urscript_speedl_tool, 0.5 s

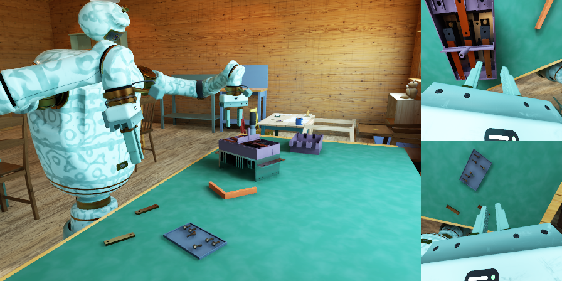R -169 193 663, 18 98 1, 2 1 -100, 17. L 92 231 1262, 0 100 1, -92 1 -39, 40. Base. Camera 445, 0 23 97, 100 1 0

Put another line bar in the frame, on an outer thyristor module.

speedl(in_tool([0.000, 0.000, 0.000, 0.00, 0.00, 0.00]), a=5) # right
rq_move(217) # right
speedl(in_tool([0.104, 0.197, 0.062, 0.01, 0.00, 0.58]), a=5) # left
rq_move(162) # left
set_base([0.000, 0.000, 0.000])
